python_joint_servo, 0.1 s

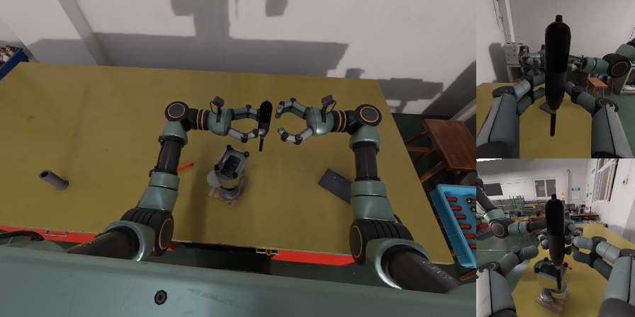R joints 26 7 76 98 -98 12, 530 -60 364, -10 99 0, 99 10 0, 48, tips 0 -33 130, 12 32 131, -12 32 131. L joints 22 -3 79 87 -91 11, 528 -19 346, -4 -100 0, -100 4 -1, 26, tips 0 21 145, 12 -22 146, -12 -22 146. Torso joints 811. Base. Camera 124 7 799, 54 5 -84, 10 -100 0
right.servo_j([0.454, 0.131, 1.329, 1.716, -1.704, 0.211])
right.gripper.move(0.048)
right.move_thumb(0.000, -0.033, 0.130)
right.move_index(0.012, 0.032, 0.131)
right.move_middle(-0.012, 0.032, 0.131)
left.servo_j([0.385, -0.055, 1.383, 1.526, -1.596, 0.184])
left.gripper.move(0.026)
left.move_thumb(0.000, 0.021, 0.145)
left.move_index(0.012, -0.022, 0.146)
left.move_middle(-0.012, -0.022, 0.146)
torso.move(0.811)
base.move(0.000, 0.000, 0.000)

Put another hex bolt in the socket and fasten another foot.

right.servo_j([0.453, 0.131, 1.330, 1.716, -1.704, 0.211])
right.gripper.move(0.047)
right.move_thumb(0.000, -0.032, 0.130)
right.move_index(0.012, 0.030, 0.131)
right.move_middle(-0.012, 0.030, 0.131)
left.servo_j([0.384, -0.055, 1.385, 1.527, -1.596, 0.185])
left.gripper.move(0.011)
left.move_thumb(0.000, -0.001, 0.136)
left.move_index(0.012, -0.003, 0.139)
left.move_middle(-0.012, -0.006, 0.140)
